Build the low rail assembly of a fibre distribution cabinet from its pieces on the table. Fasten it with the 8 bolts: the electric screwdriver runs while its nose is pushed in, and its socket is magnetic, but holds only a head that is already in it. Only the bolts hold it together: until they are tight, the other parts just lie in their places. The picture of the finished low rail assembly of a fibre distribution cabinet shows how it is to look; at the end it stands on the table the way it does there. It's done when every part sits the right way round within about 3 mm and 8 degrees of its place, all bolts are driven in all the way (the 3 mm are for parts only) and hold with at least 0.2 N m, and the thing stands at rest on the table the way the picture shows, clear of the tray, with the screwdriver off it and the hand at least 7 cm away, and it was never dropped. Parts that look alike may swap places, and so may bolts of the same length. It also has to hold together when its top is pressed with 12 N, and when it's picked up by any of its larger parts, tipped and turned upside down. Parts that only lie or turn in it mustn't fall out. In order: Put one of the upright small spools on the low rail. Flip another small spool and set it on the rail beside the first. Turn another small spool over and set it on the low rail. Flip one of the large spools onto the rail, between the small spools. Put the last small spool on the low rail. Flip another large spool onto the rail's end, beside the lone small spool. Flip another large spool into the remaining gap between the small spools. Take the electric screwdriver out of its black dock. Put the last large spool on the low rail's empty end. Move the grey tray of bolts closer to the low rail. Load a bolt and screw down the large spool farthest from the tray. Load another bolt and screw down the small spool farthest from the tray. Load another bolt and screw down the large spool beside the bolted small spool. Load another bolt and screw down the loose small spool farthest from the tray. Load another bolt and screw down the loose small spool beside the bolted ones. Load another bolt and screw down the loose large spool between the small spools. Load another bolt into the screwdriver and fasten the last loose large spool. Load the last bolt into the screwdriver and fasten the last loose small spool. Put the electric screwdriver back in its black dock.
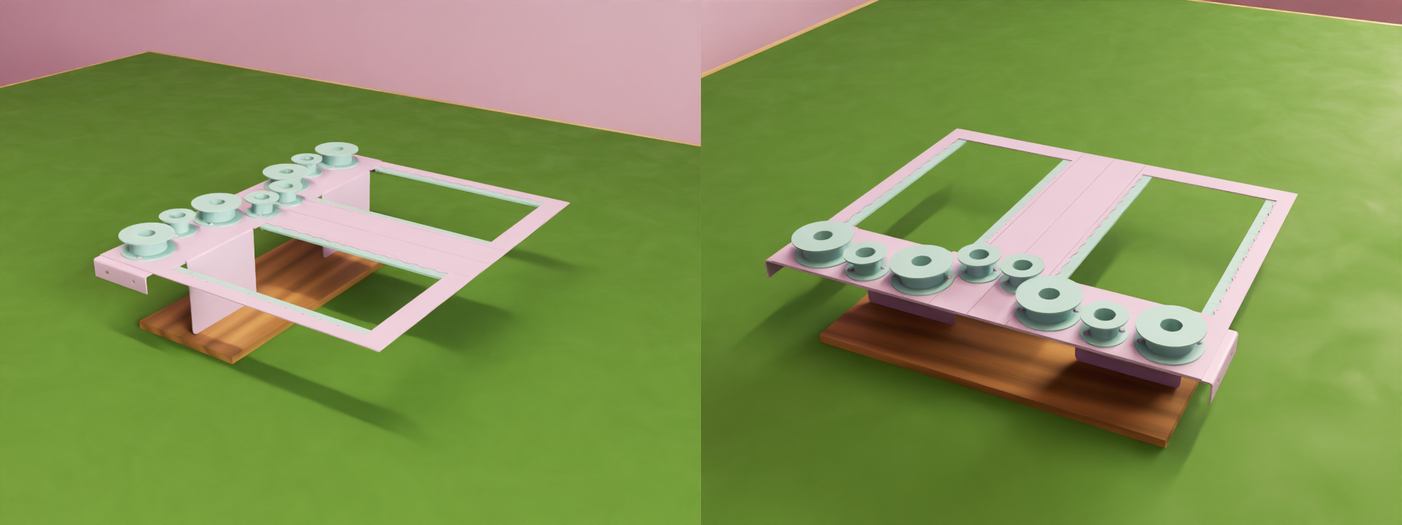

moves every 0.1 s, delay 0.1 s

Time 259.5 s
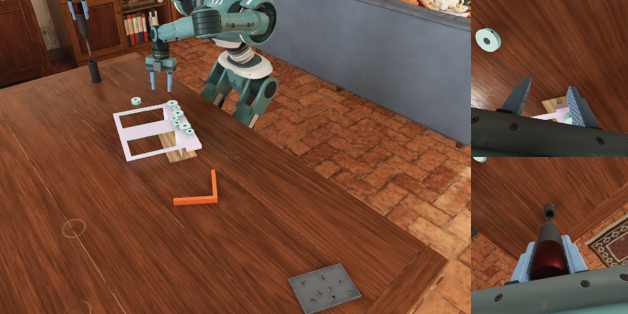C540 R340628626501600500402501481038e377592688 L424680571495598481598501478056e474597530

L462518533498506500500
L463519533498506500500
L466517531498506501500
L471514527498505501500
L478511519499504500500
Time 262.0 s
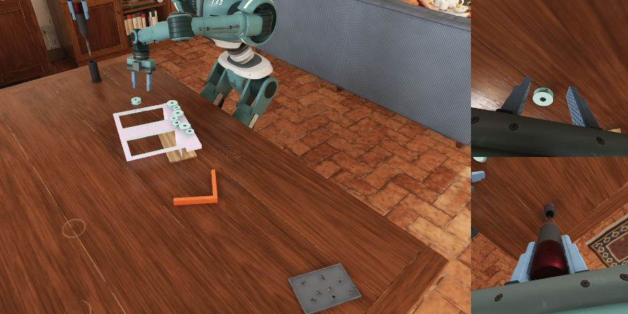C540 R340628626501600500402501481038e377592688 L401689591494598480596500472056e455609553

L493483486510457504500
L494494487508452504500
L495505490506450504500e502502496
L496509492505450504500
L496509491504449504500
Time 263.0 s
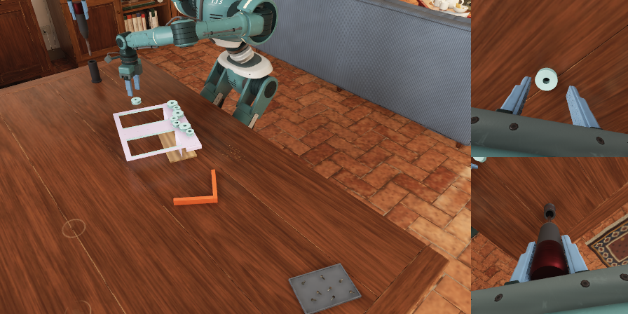C540 R340628626501600500402501481038e377592688 L395688580499600496513504599056e458611546

L496508492503452501500
L496507493503458500500
L497506494502466500500
L499504497501477500500
L500502498500487500500
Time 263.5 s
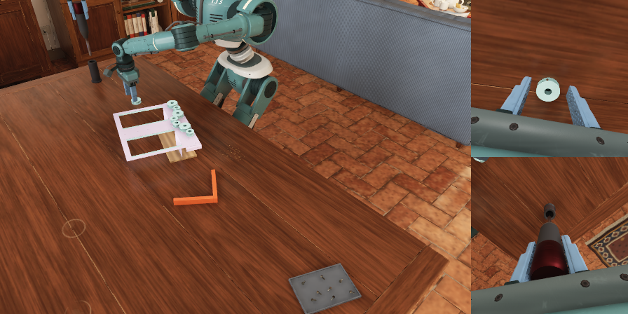C540 R340628626501600500402501481038e377592688 L392692576499600501437499578056e458614545

L500500499500495500500
hold
L500500501500500500500
L500500500
hold
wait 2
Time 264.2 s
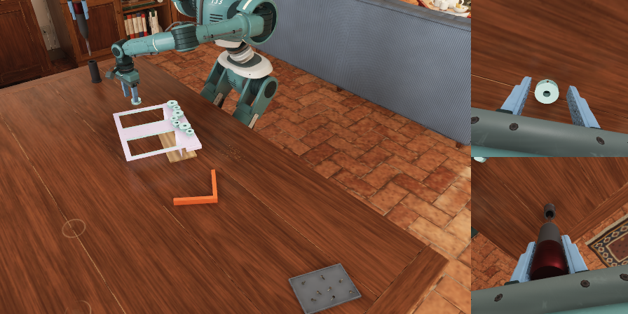C540 R340628626501600500402501481038e377592688 L392693575499600501429499570056e458615545

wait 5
L501500501
L504501504
L507504506
L508507508
L507509508
L505509505
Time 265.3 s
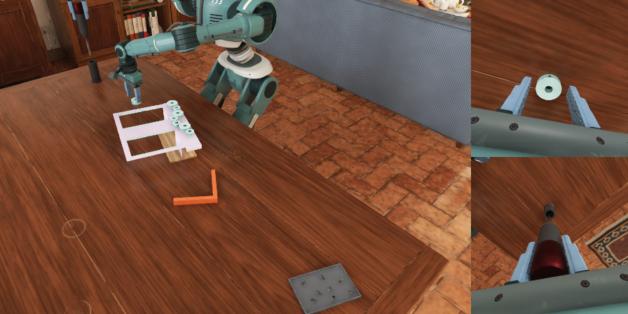C540 R340628626501600500402501481038e377592688 L395695578499600501429499570056e459615545

L502508503
hold
L500501500
L500500500500501500481
hold
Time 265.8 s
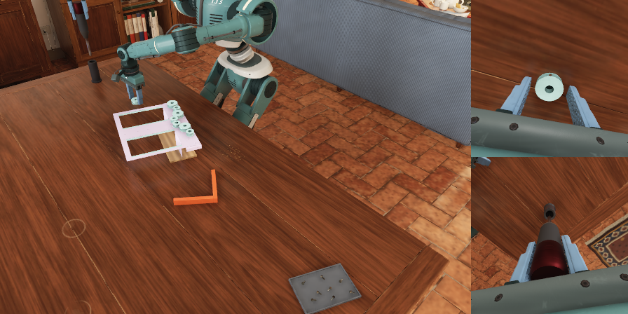C540 R340628626501600500402501481038e377592688 L396698579499600501429499570056e459616545

L500500500500500500500
L500500500
hold
hold
hold
hold
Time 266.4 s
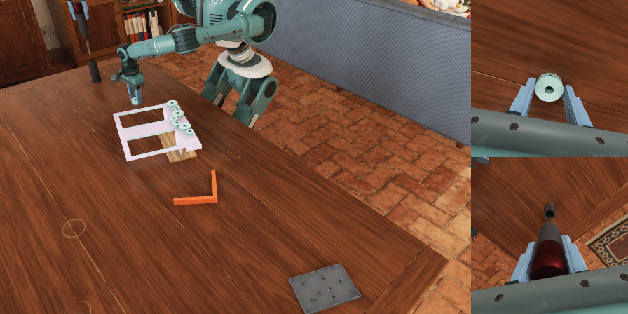C540 R340628626501600500402501481038e377592688 L396698579499600501429499570040e459616545

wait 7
L500497500
L500491500
L500480500
L499467500
L499457500
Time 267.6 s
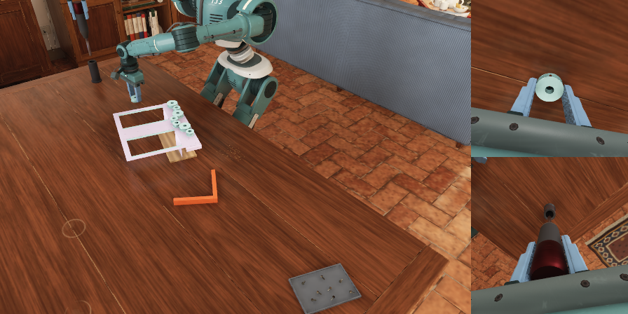C540 R340628626501600500402501481038e377592688 L396694579499600501429499570040e459614545

L499452500
L500453499
L501457500e505474499
L501466500
L500477500
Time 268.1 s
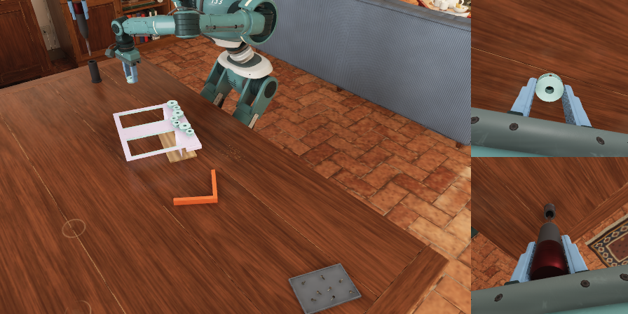C540 R340628626501600500402501481038e377591688 L395670579499600501429499570040e461601543

L500488500
hold
hold
hold
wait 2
B500502500
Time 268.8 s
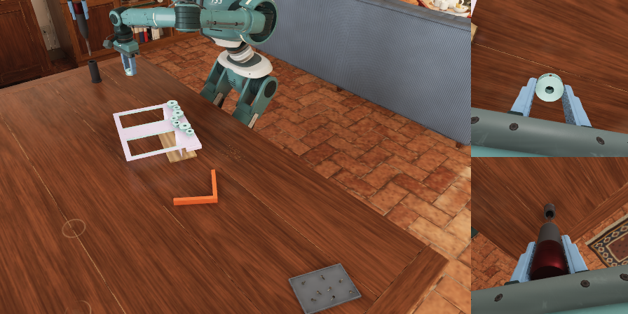C540 R340628626501600500402501481038e377591688 L395664579499600501429499570040e462597543

B500504500
B500508500
B500511500
B500514500
B500517500
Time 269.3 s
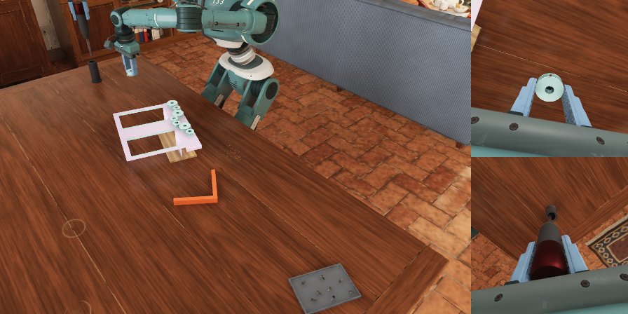C540 R342628624501600500402501481038e379591686 L397664577499600501429499570040e463597541

B500520500
B500523500
B500525500
B500527500
B500530500
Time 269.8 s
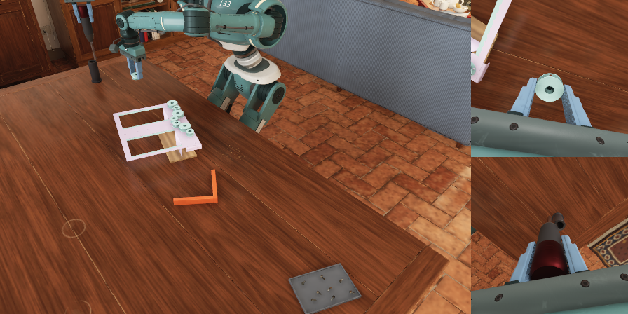C540 R349628615501600500402501481038e386591678 L404664568499600501429499570040e471597533

B500532500
B500534500
B500536500
B500537500
B500538500
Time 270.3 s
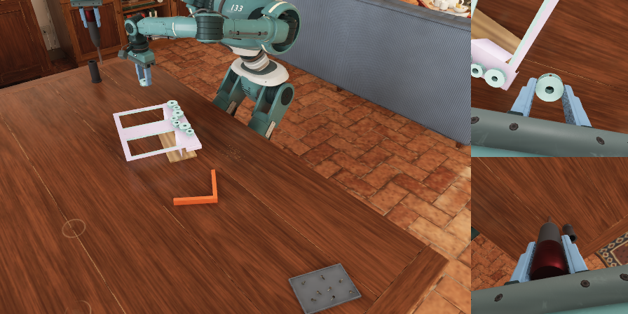C540 R360628602501600500402501481038e397591665 L416664555499600501429499570040e482597520

B500539500
B500540500
B500540500
B500541500
B500541500
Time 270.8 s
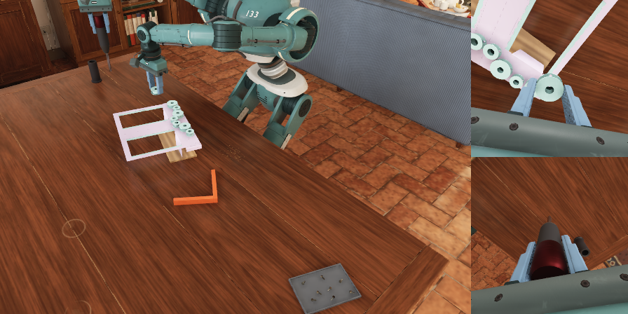C540 R374628586501600500402501481038e411591649 L429664539499600501429499570040e495597504

B501540500
B501539500
B500538500
B500538500
B500537500
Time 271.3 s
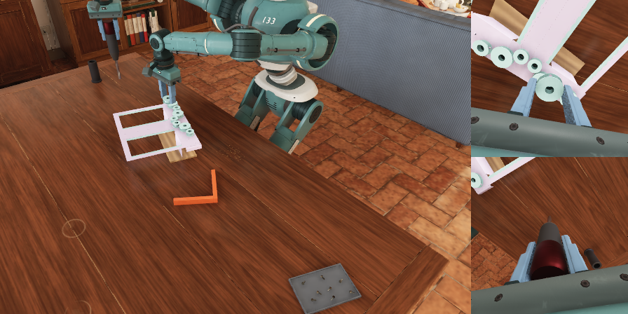C540 R387628570501600500402501481038e424591633 L443664523499600501429499570040e509597488

B500535500
B500533500
B500531500
B500528500
B500526500
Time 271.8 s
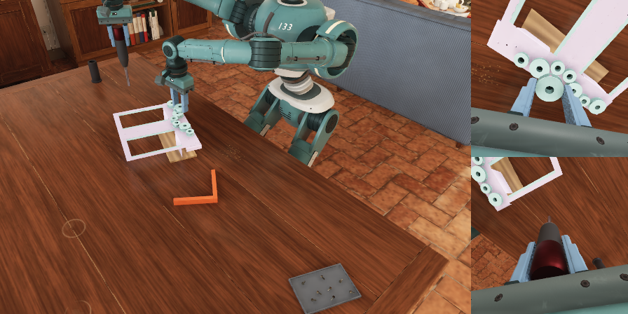C540 R399628556501600500402501481038e436591619 L455664509499600501429499570040e521597474

B500524500
B500521500
B500518500
B500515500
B500512500
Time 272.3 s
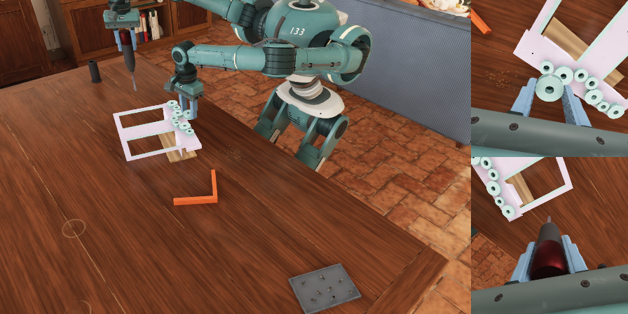C540 R407628547501600500402501481038e444591610 L463664500499600501429499570040e529597465

B500509500
B500506500
hold
hold
hold
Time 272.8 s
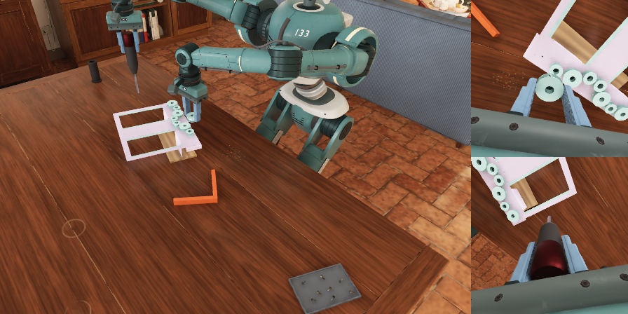C540 R410628544501600500402501481038e447591606 L465664497499600501429499570040e531597461

hold
hold
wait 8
R501498501 L500500499500499500500
R502497510 L500504496500489500500
R504496523 L499508491500476500500
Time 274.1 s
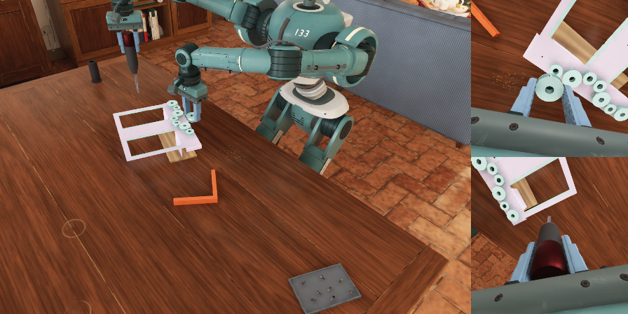C540 R410628544501600500402501481038e447591607 L465664496499600501428499569040e531597461

R506495536 L499511488500463500500
R507495545 L498511488500453500500
R508494550 L498509489500448500500
R508494551 L499507492500447500500
R507494551 L500507493500449500500
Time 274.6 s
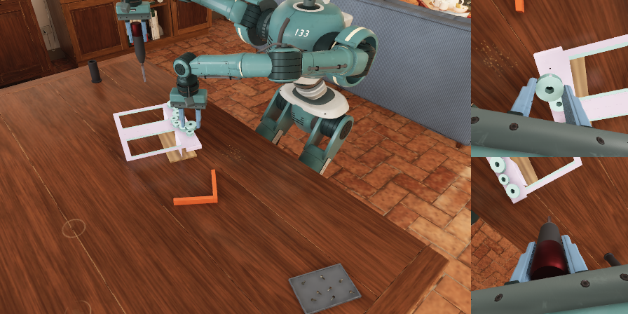C540 R413626566500600500402500481038e451596623 L464669490499600501400500498040e532599460

R506495550 L499508494500454500500
R506495543e516509527 L499511495499469500500
R506494532e515501521 L500513498500486500500
R504496518 L501510499500496500500
hold
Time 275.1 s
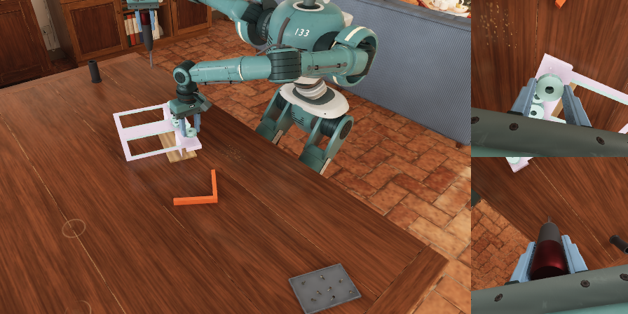C540 R417624588500600500402500481038e460601639 L464675488500600500417500445040e531599460

hold
hold
hold
hold
R500498500
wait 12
L501502500
L502506499
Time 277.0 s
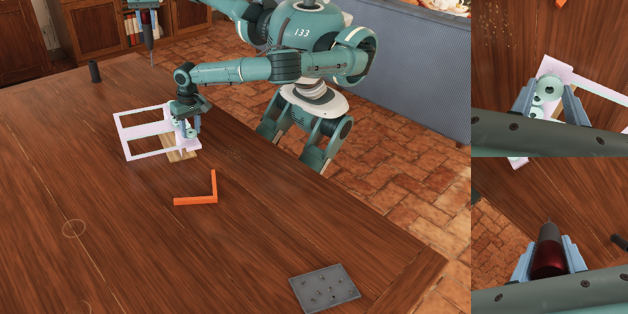C540 R417624588501600500402501481038e461601640 L464675488500600500417500445040e531600460

L502509499
L501511500
L500510500
L500507500
hold
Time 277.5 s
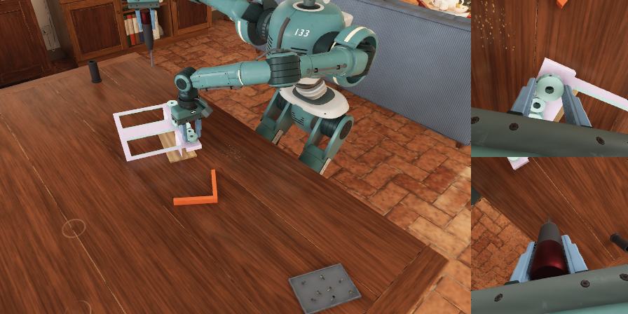C540 R417624588501600500402501481038e461601640 L465680488500600500417500445040e531602460

L500502500
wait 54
L501500499500500500509
hold
hold
hold
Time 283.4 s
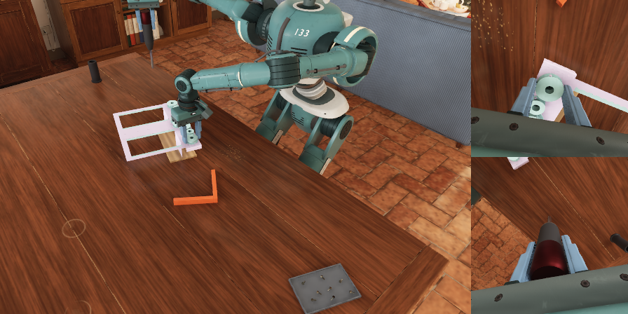C540 R417624588501600500402501481038e461601640 L465681487500600500417500445040e531603460

hold
hold
hold
L500494501
L500487501
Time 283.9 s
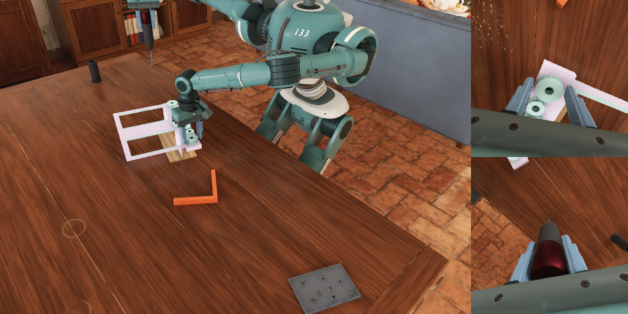C540 R417624588501600500402501481038e461601640 L465681487500600500417500445049e531603460

L500478500
L500473500
L499479500
L500491500
hold
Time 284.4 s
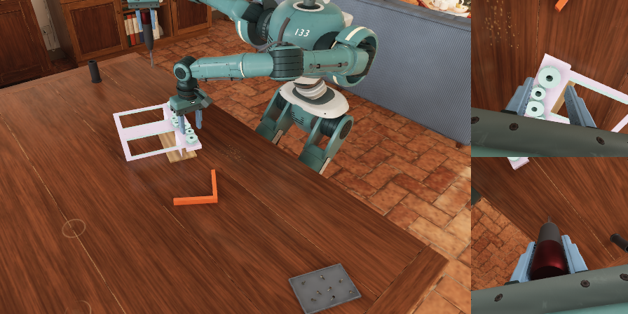C540 R417624588501600500402501481038e461601640 L465670487500600500417500445049e532597460

L500500500
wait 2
B500502500
B500508500
B500516500
B500524500
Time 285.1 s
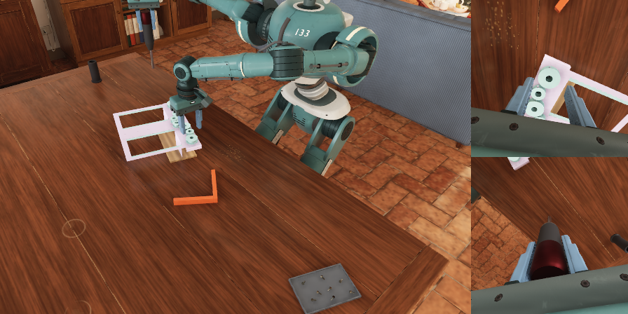C540 R417624588501600500402501481038e461601639 L465670487500600500417500445049e533597459

B500529500
B500531500
B500530500
B500527500
B500521500
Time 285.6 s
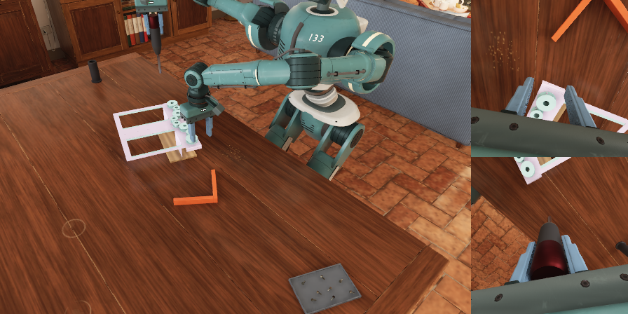C540 R427624576500600500402501481038e471601628 L475670475500600500417500445049e543597448

B500514500
hold
hold
hold
hold
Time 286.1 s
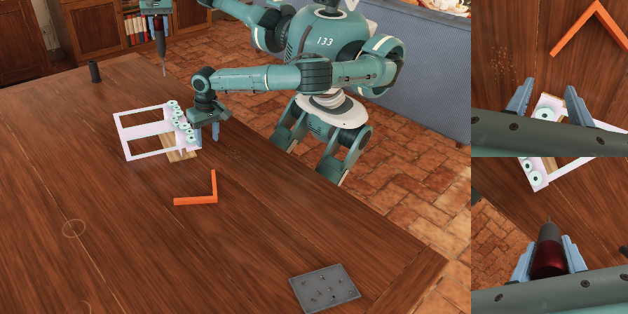C540 R431624571500600500402500481038e475601623 L479670470500600500417500445049e547597443

hold
hold
hold
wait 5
L501500499500500500540
L503501496500499500540
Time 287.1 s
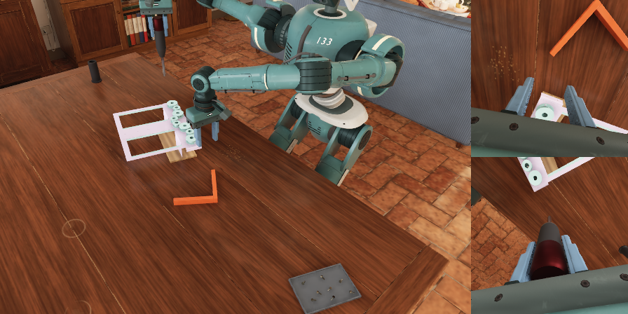C540 R431624572501600500402501481038e475601623 L479670471500600500417500445049e547597443

L506501491500497500540
L513503482500494500540
L521504473500490500540
L527504465500488500533
L529503460500487500500
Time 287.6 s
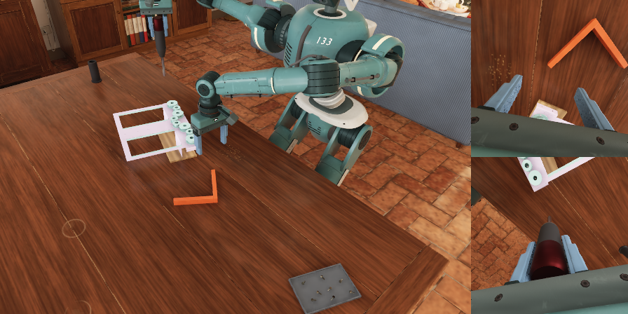C540 R431624572501600500402501481038e475601623 L484672463500600500422500438086e552596437

L531503457500486500500
L531504457500485500500
L530505458500485500500
L529505458500486500500
L530504457500486499500
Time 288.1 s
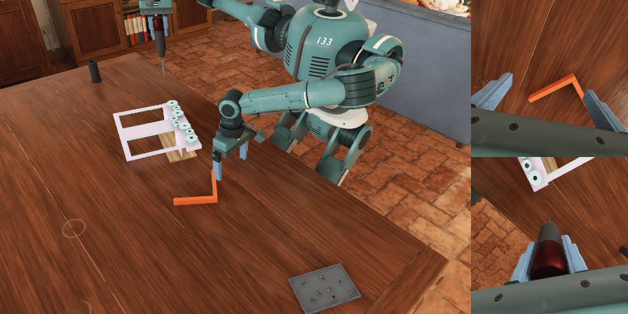C540 R431624572501600500402501481038e475601623 L500674441499600500441500419110e569595423

L531504456500486499500
L532505456500486500500
L533506457500486500500
L532506456500485500500e530501491
L531505456500485500500
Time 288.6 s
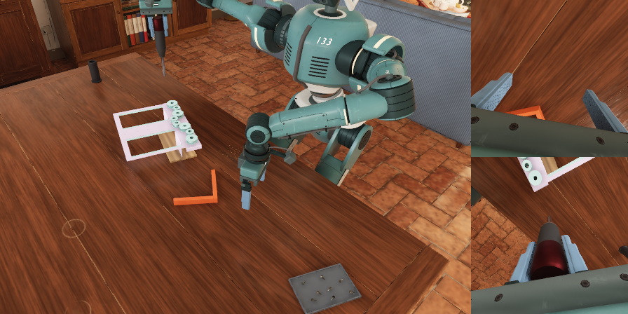C540 R431624572501600500402501481038e475601623 L516676418500600500463500407110e587596415

L530505456500486500500
L532506457500486499500
L532505458500486499500
L532504458499486500500
L532504457499486500500
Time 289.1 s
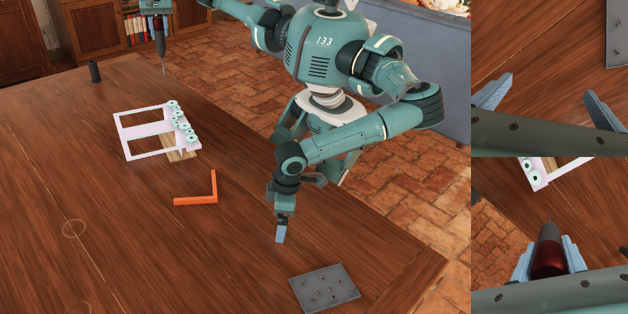C540 R431624571501600500402501481038e475601623 L533679395500600501489501401110e601599411

L532505456500485500500
L531505457500485500500
L530505458500486500500
L530506459499487500500
L527509463499488500500
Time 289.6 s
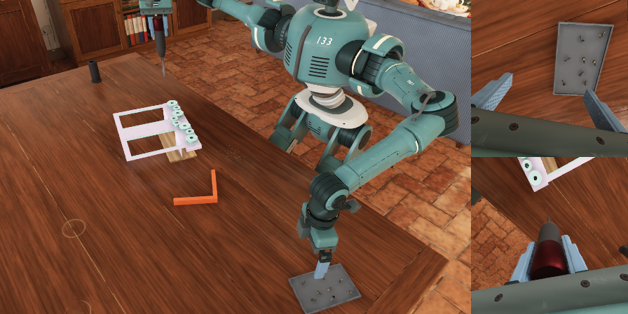C540 R431624572501600500402501481038e475601623 L549682372500600500516500401110e609603410

L517512475500492500500
L507512489500496500500
L501508497
hold
hold
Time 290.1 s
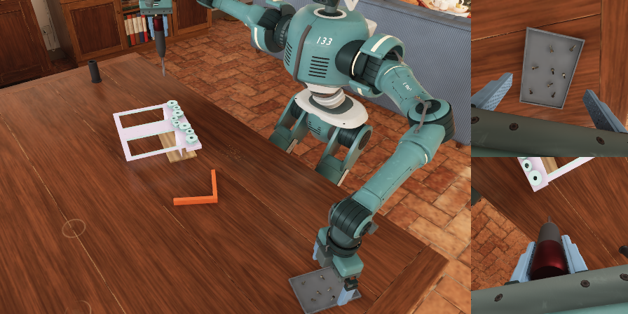C540 R431624572501600500402501481038e475601623 L557687361500600500528500404110e609608410

hold
hold
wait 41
L500503501
L500506502
L500511503500499500500
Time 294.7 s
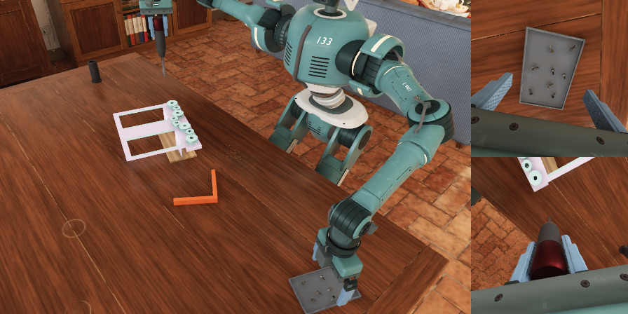C540 R431624572501600500402501481038e475601623 L557688361500600500528500404110e609608410

L500515502499498500500
L500517502e495503500
L501516501500499500500
L500512500
L500510500
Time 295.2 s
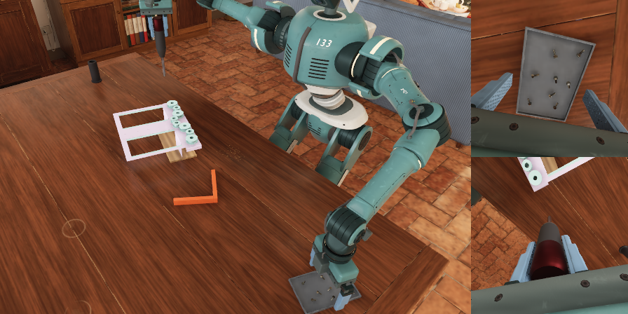C540 R431624572501600500402501481038e475602623 L557695362500600499530499405110e607610410

L501508500
L500506500
L500504500
hold
hold
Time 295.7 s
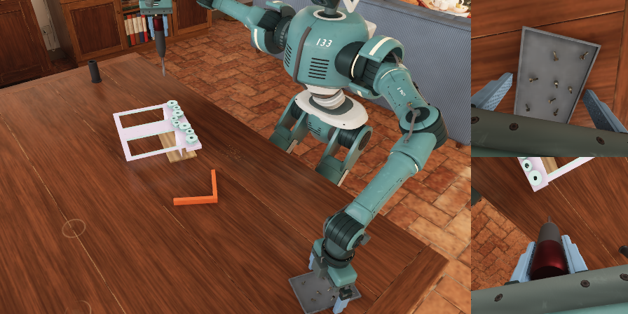C540 R431624571501600500402501481038e475602623 L557699362500600499530500405110e606612410

L500499500500500500479
L500500500
hold
hold
hold
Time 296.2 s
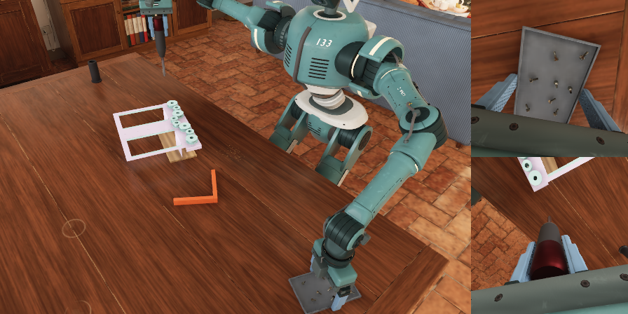C540 R431624572501600500402501481038e475602623 L557699362500600499530500405096e606612410

hold
L500501500500500500504
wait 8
Re502495501 L500500500
L501496500
L501491500
L501483500e508497500
L499477499
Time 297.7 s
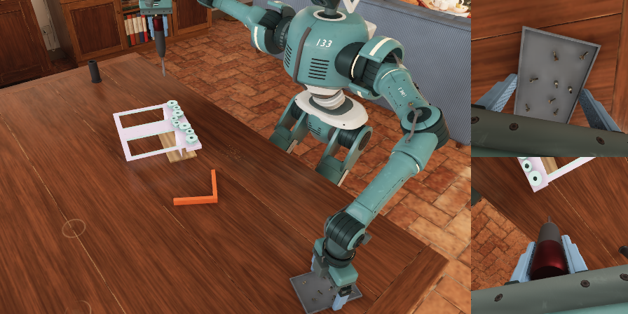C540 R431624571501600500402501481038e475601623 L557697362500600500530500405096e607611410

L499476499
L499482500
hold
L500496500
hold
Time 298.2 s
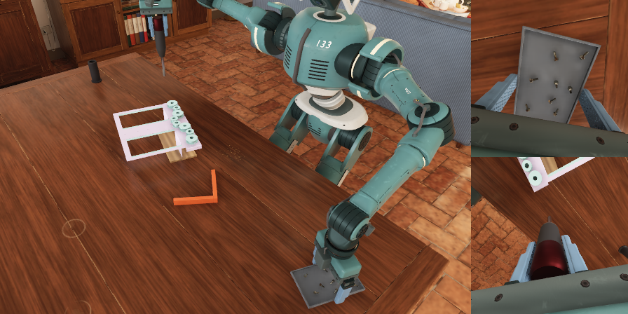C540 R431624571501600500402501481038e475601623 L557690362500600500530500405096e609609410

hold
hold
B500499500
B500495500
B500490500
B500485500
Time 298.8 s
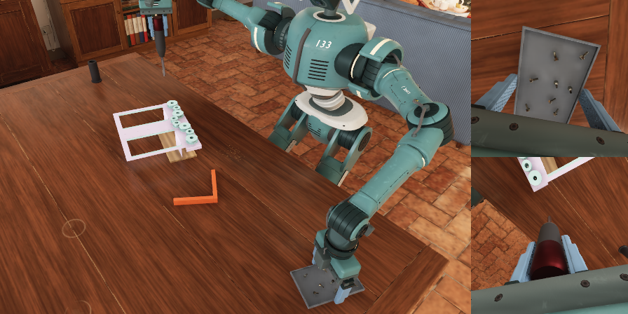C540 R431624572500600500402501481038e475601623 L556691362500600500530500405096e609609410

B500480500
B500476500
L500496501 B500472500
B500469500
B500466500
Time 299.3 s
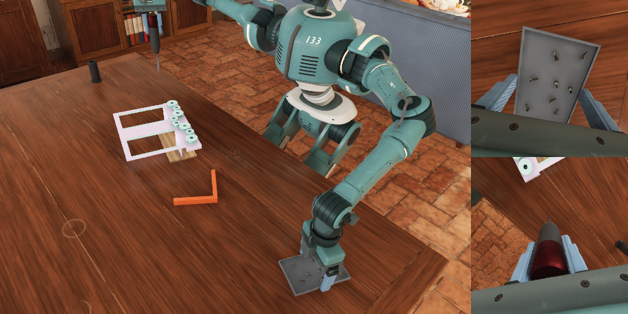C540 R424624580501600500402501481038e468601632 L549691370500600500530500405096e601609419

B500465500
B500463500
B500462500
B500462499
B500463499
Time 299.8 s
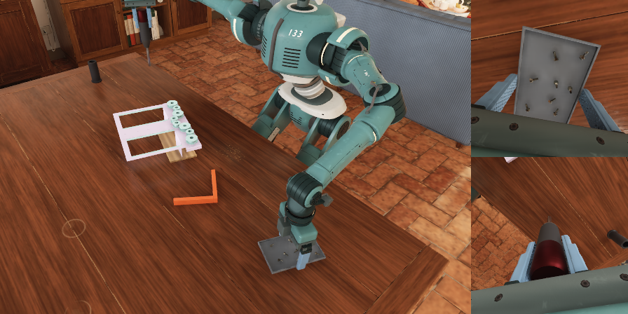C540 R411624595501600500402501481038e455601646 L537690385500600500530500405096e589609433

B500464500
B500465500
B500467500
B500471500
B500475500
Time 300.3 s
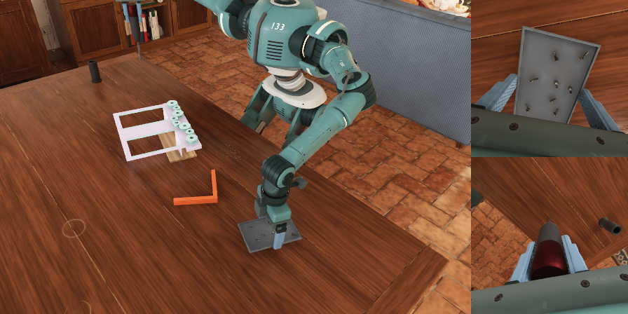C540 R399624609501600500402501482038e443601661 L524690400500600500530500405096e577609448

B500479500
B500483500
B500488500
B500493500
hold
